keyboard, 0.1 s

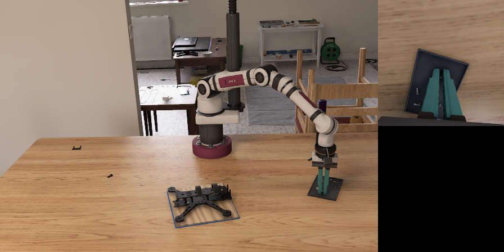R 420 815 1315, 0 100 0, -96 0 27, 6. Camera 830, -2 38 92, 100 6 0

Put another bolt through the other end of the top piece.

> r3 x6
